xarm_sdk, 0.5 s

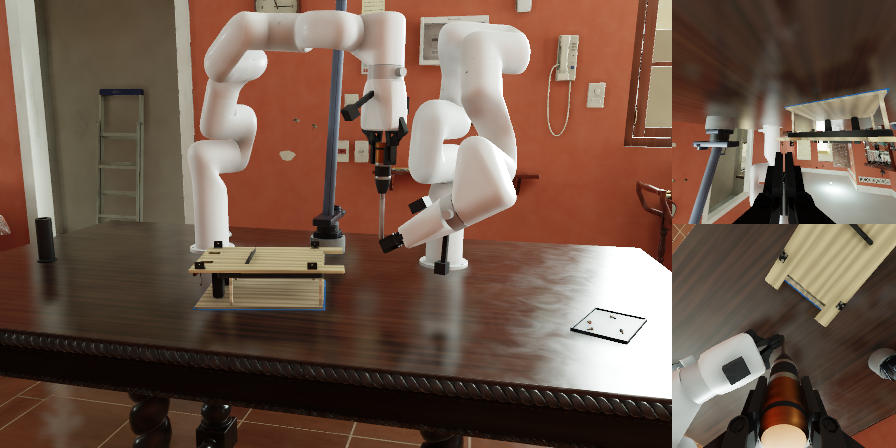R 329 202 308, 1 -1 -100, -65 -76 0, 34. L 338 226 116, -29 -81 -50, 94 -34 0, 2. Camera 1505 368 386, -96 -22 -19, -22 97 1
right.set_servo_cartesian([328.5, 201.7, 307.8, -179.9, -0.8, -40.2])
right.set_gripper_position(323)
left.set_servo_cartesian([338.4, 225.9, 115.8, 179.6, 59.8, 69.8])
left.set_gripper_position(18)

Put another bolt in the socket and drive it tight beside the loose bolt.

right.set_servo_cartesian([328.6, 201.7, 307.6, -179.8, -0.7, -40.2])
right.set_gripper_position(227)
left.set_servo_cartesian([338.4, 225.7, 115.5, 179.6, 59.8, 69.8])
left.set_gripper_position(151)
